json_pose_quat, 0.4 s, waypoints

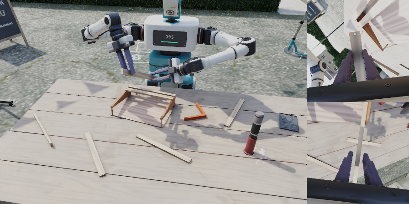R 541 -152 315, 32 36 -88, 22 87 43, 27. L 400 -60 222, -22 -87 -44, 61 23 -76, 26. Base. Camera 1597 128 875, -82 -13 -56, -16 99 0
{"right": {"position": [0.541, -0.152, 0.315], "rotation": [0.138, 0.143, 0.958, 0.206], "gripper": 0.027}, "left": {"position": [0.400, -0.060, 0.222], "rotation": [0.084, 0.337, 0.778, -0.523], "gripper": 0.026}, "base": [0.000, 0.000, 0.000]}

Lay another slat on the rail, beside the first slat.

{"right": {"position": [0.536, -0.158, 0.328]}, "left": {"position": [0.403, -0.056, 0.212], "rotation": [0.084, 0.343, 0.778, -0.520], "gripper": 0.015}}
